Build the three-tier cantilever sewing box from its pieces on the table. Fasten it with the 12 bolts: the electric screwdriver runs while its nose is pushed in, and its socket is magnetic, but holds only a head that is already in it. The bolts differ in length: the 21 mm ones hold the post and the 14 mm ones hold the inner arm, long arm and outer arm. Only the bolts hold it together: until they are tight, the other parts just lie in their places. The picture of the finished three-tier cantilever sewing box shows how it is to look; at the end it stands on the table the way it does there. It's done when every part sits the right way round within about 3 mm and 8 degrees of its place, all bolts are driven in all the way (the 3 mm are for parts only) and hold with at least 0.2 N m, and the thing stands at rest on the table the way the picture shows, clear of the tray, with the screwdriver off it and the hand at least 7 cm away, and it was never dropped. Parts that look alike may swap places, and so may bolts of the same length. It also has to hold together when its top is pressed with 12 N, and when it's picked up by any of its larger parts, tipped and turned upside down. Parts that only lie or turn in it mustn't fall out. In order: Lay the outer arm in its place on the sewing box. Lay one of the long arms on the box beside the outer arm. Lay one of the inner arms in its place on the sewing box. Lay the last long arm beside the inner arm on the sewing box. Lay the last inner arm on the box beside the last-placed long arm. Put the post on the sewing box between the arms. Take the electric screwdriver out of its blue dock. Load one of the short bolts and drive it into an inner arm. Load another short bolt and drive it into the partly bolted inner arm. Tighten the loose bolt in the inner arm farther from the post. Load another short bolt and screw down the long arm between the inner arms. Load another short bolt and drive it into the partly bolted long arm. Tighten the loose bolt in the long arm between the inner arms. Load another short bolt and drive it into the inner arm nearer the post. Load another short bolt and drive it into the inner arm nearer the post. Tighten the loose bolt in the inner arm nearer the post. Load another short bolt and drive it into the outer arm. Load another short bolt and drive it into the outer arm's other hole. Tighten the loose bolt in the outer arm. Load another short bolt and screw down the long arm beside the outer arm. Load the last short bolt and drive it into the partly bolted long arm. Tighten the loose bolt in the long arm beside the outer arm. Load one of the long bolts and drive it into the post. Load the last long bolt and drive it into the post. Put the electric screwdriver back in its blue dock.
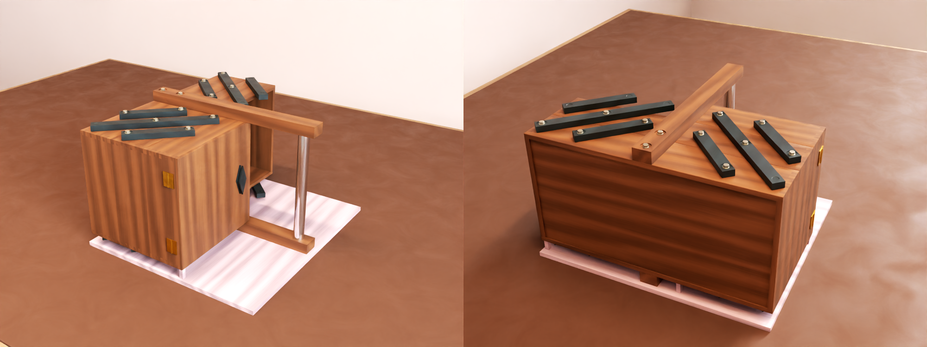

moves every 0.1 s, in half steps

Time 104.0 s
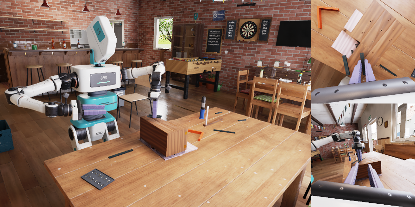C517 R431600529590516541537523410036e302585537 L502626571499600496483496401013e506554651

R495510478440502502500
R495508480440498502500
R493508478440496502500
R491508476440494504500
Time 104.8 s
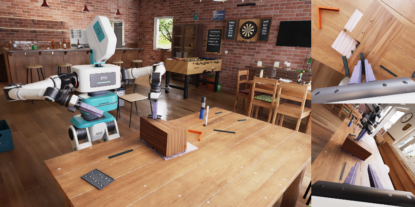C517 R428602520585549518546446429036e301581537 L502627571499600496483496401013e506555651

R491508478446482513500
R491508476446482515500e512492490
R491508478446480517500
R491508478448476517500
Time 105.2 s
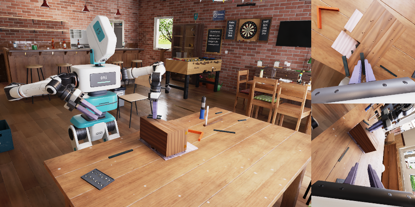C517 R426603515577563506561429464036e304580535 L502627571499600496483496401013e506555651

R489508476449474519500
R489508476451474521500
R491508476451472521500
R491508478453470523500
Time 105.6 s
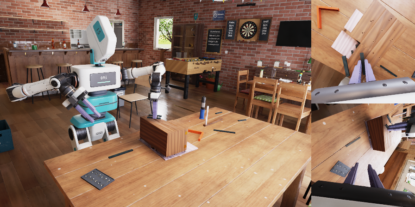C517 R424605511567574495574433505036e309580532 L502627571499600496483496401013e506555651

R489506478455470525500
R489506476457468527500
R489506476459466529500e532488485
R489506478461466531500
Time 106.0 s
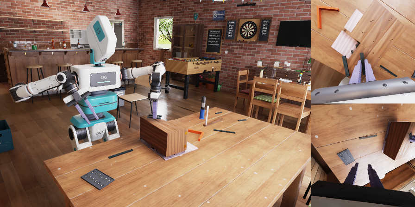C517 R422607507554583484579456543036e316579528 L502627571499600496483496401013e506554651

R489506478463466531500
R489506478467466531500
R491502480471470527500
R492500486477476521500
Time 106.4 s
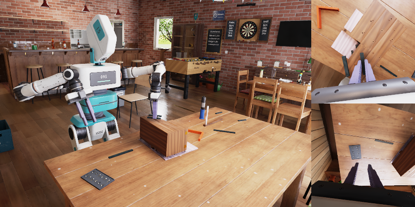C517 R419609502540588474571488570036e323577525 L502627571499600496483496401013e506554651

R494500492486482516500
R496502496492490510500
hold
R500500500
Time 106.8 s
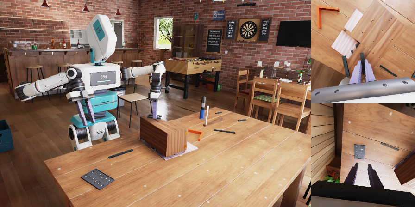C517 R418609501536589471565499576036e326576525 L502627571499600496483496401013e506554651

hold
hold
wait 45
L496504500
L494506500
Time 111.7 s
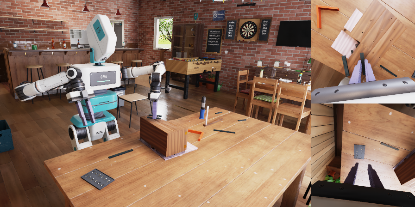C517 R418609501536589471565499576036e326576525 L502628571499600496483496401013e506554651

L494510500
L494512500
L494512500
L498510500
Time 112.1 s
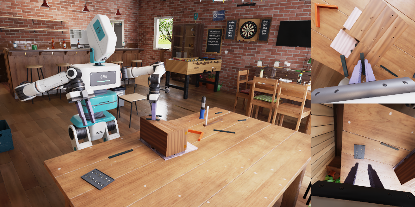C517 R418609501536589471565499576036e326576525 L501630571499600496483496401013e506555650

L500506500
L500506500
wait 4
Le506532498
Le506532498
Le506532498
Le506532498
Le506532498
Le506532498
Le506532498
Le506532498
Le506532498
Le506532498
Le506532498
Le506532498
Le506532498
Le506532498
Le506532498
Le506532498
Le506532498
Le506532498
L500506500502500500500e506532498
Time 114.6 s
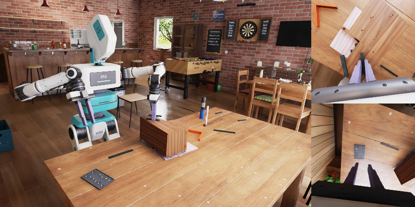C517 R418609501536589471565499576036e326576525 L501630571498600496483496401013e506555650

hold
hold
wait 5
L500506500500500500514
L500506500500500500507
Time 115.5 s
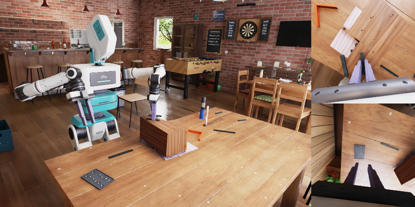C517 R418609501536589471565499576036e326576525 L501630571498600497483497401013e507559650

hold
hold
hold
hold
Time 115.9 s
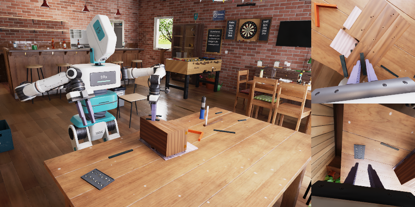C517 R418609501536589471565499576036e326576525 L501631571498600497483497401020e507559650

L502500500500500500503
hold
L500496500
L498490500
L500480498
L500464500
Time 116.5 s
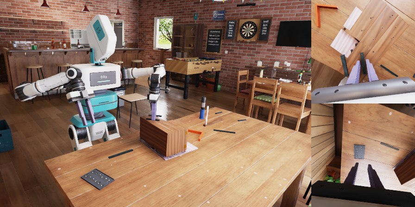C517 R418609501536589471565499576036e326576525 L501629571498600497483497401023e507558650

L500454502
L500460502
L500474500
L500488498
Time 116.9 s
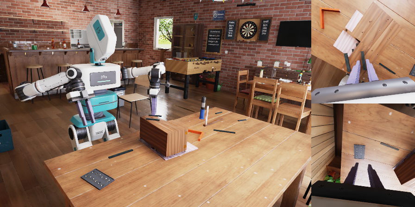C517 R418609501536589471565499576036e326576525 L501620572498600497483497401023e506555650

hold
L500500500
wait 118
L500500500500498500500
L496500498498492500500
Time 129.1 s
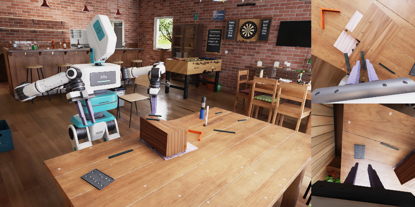C517 R418609501536589471565499576036e326576525 L501620571498600497484497401023e506554650

L492500494498484502503
L488498490498472504500
L482498486498460504507
L476500481498450504500
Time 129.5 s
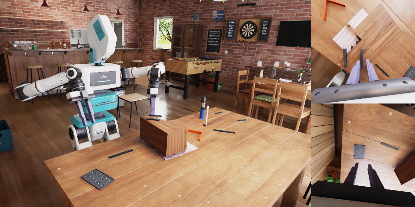C517 R418609501536589471565499576036e326576525 L499620570497600495504495400027e506554649

L474500481500444506500
L475500479500442506500e490492486
L475502479498442506503
L475502479498442508500
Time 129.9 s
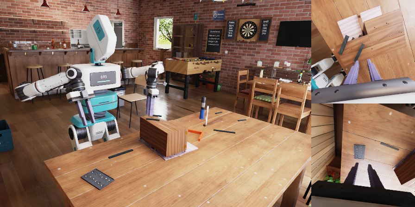C517 R418609501536589471565499576036e326576525 L495620567496600493546495411033e504553646

L475502479500442508500
L475502479500442508500
L474500481502442508500
L474500481502442508500
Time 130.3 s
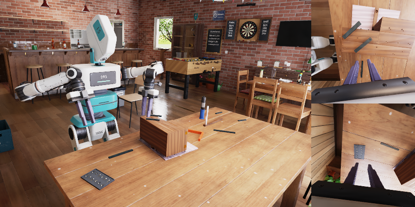C517 R418609501536589471565499576036e326576525 L489621564494599491580500440033e502553643

L474502481502442508503e492490490
L474504481502442510500
L475504479502442510500
L477510479504442510500
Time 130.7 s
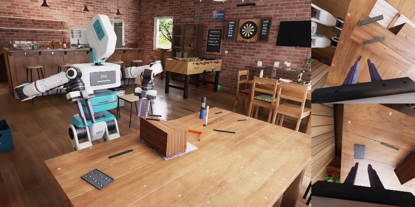C517 R418609501536589471565499576036e326576525 L484622562491599489598506480036e501552641

L476514481504442510504
L474518481504442510500
L474522481504442510500
L475526479506442512500
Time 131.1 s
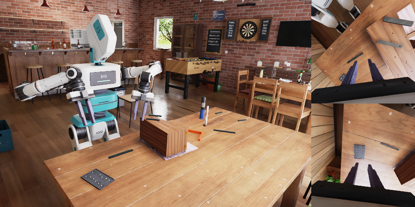C517 R418609501536589471565499576036e326576525 L477626559489599488596514524040e499552638

L475528479506444512500
L476526481506444512500e490500486
L474524481506442512500
L476526481508442512500
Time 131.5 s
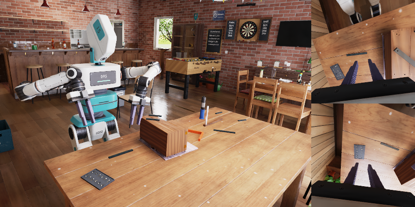C517 R418609501536589471565499576036e326576525 L470631556485598487575520563040e497553634

L474528483508444514500
L474528481508444514500
L474528481508444514500
L474530481510444514500
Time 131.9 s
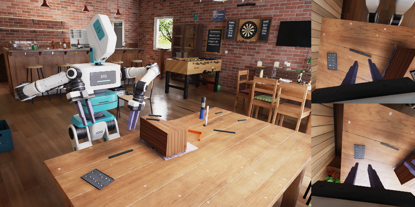C517 R418609501536589471565499576036e326576525 L462637552480597486540521589040e495556631

L474528481510444514500
L474528481510444514500
L476528481512444514500
L475528479512444516500
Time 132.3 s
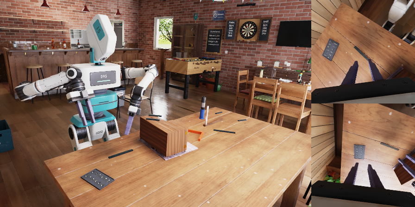C517 R418609501536589471565499576036e326576525 L455643547476596485497515599040e492558627

L475528479512444516500
L475528479512446516500
L476530481512448516500
L480534483510456514500
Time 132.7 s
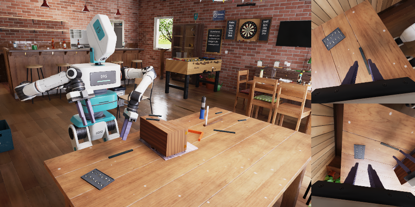C517 R418609501536589471565499576036e326576525 L448649541471594482456504590040e488561623

L486536488508466510500
L488538494506478506500
L494532496502488504500
L498526500
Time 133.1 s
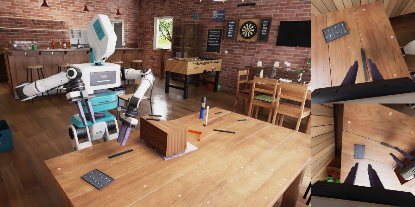C517 R418609501536589471565499576036e326576525 L445656539469593481440497580040e486566620

L500516500500498500500
L500506500
L500502500
hold
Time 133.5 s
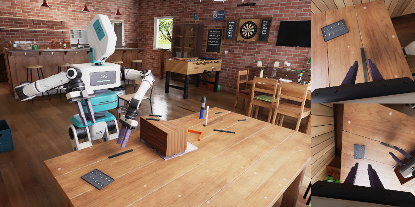C517 R418609501536589471565499576036e326576525 L445659539469593481440497580040e486567620

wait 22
L500502500
L500506500
L500516500
L500530500
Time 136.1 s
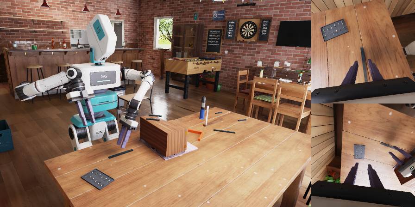C517 R418609501536589471565499576036e326576525 L445660539469593481440497580040e486568620

L498540500
L498542498498500500500
L500538500
L502530500
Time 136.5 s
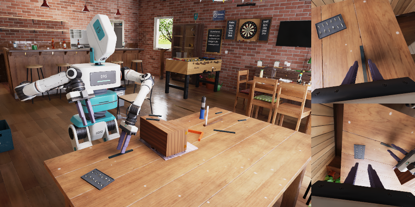C517 R418609501536589471565499576036e326576525 L445669539469593480440497580040e485573619

L500520500500500500487
L500512500
L500506500500500500470
hold
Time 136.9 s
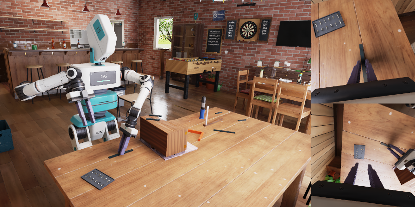C517 R418609501536589471565499576036e326576525 L445672539469593480440497580013e485576618

hold
hold
L500500500500500500493
L500500500500500500493
L500500500500500500493
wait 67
L500498500
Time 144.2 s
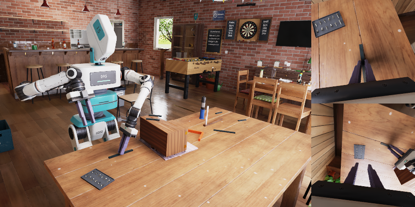C517 R418609501536589471565499576036e326576525 L445672539469593480440497580013e485576618

L500490498
L502480498500502498500
L504464502498504498500
L506450506496510496500
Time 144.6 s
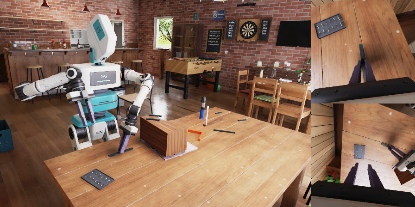C517 R418609501536589471565499576036e326576525 L446668539470593480441498581013e485572619

L510436510496520492500
L514432514494532486500
L518436518490544482500
L521444521491550480500
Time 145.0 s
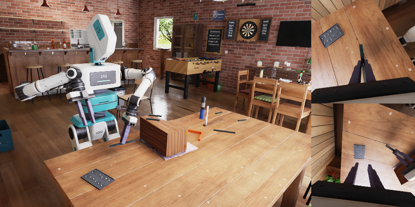C517 R418609501536589471565499576036e326576525 L449654543475595481461508592013e489562622

L525450523491554480500
L527452523491554478500
L525454525491554478500
L525454525493556478500
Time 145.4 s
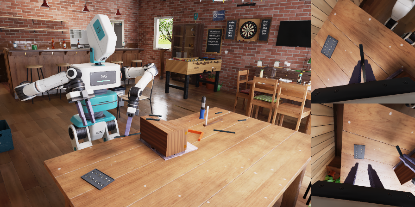C517 R418609501536589471565499576036e325576525 L456644549483597483503518598013e492555628

L525452523495556478500
L527452523495556478500
L525454525497556480500
L525454525499556480500
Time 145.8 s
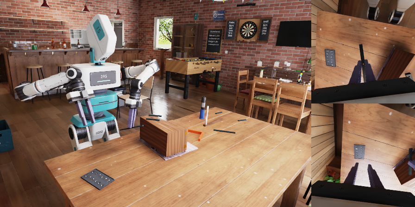C517 R418609501536589471565499576036e325576525 L464634555492598484547518587013e494549633

L527452525499556480500
L527450525499558480500
L529450523501558480500
L525452525503556480500
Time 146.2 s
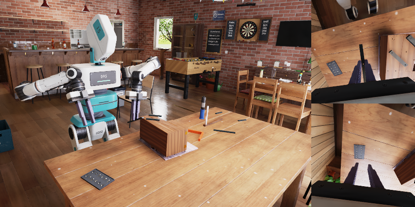C517 R418609501536589471565499576036e325576525 L472623560501599484581509558013e496544638

L527452525503556480500e499474522
L527456525505556480500
L527464525505556480500
L525476525506558482500
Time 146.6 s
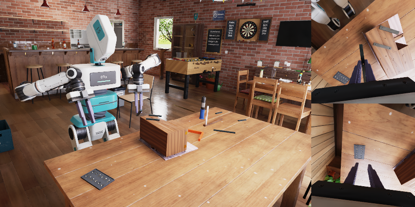C517 R418609501536589471565499576036e326576525 L479613564509598485598494519013e496539643

L525488525508558482500
L525496525508556482500
L525502525508556482500
L525506525510556482500
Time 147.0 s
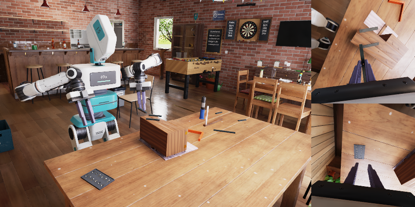C517 R418609501536589471565499576036e326576525 L486611568516598485595481475013e498539646

L527510525512556482500e508498514
L527514525512556482500
L527512523514556484500
R500500500 L529512525516556484500
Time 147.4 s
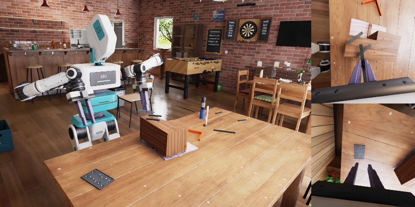C517 R418609501536589471565499576036e326576525 L492613572522597486573474436013e500540649

L529512525516556484500
L525512525516556484500
L525514523518556484500
L527514523518554484500e504500512
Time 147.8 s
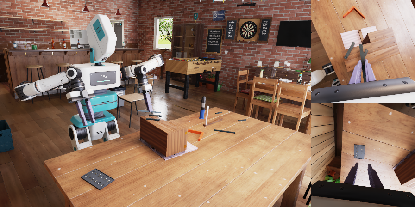C517 R418609501536589471565499576036e326576525 L497615575528595488536478409013e503541653

L525514523520554485500
L525512523520552485500
L521516523520548489500
L518520518516540490500
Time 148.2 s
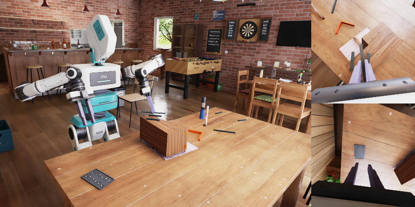C517 R418609501536589471565499576036e326576525 L501619579533594490497491400013e504542655

L512524512512528492500
L506524508508516496500
L502520504
L502514502500502500500
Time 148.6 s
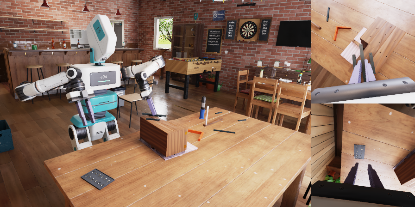C517 R418609501536589471565499576036e326576525 L502624580535593491482497402013e505544655

hold
hold
hold
hold
L500500500
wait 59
L500504500
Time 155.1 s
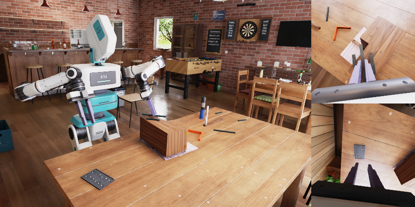C517 R418609501536589471565499576036e326576525 L503625581535593491482497402013e505544656

L500508500
L500512500498500498500
L500516502
L500514502
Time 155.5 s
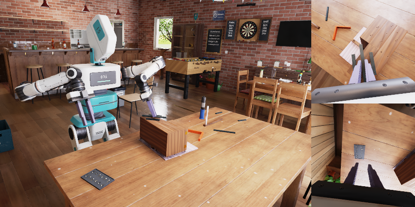C517 R418609501536589471565499576036e326576525 L503627581536593490482497402013e505545655

L500510500
L500506498
L500506500
hold
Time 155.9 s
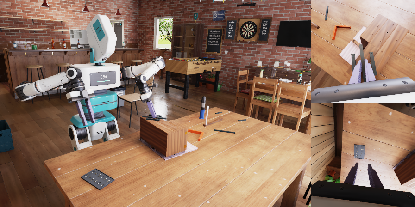C517 R418609501536589471565499576036e326576525 L503628581536593490482496402013e505546655

hold
hold
hold
Le512530502
hold
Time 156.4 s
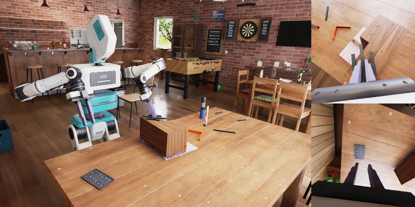C517 R418609501536589471565499576036e326576525 L503628581536593490482497402013e506548655

hold
hold
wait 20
L500506500500500502514
L500506500500500502506
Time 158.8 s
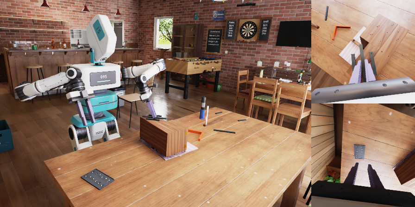C517 R418609501536589471565499576036e326576525 L503628581536593490482496402013e507549656

hold
hold
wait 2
L500500500500500500503
hold
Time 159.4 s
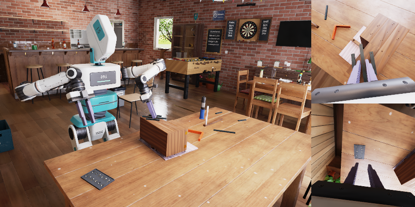C517 R418609501536589471565499576036e326576525 L503629581536593490482496402019e507550656

hold
L502494500
L502486500
L500470500
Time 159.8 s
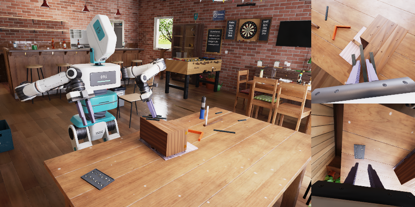C517 R418609501536589471565499576036e326576525 L503627581536593490482496402022e507549656

L498454502
L500454502
L500464500
L500480498
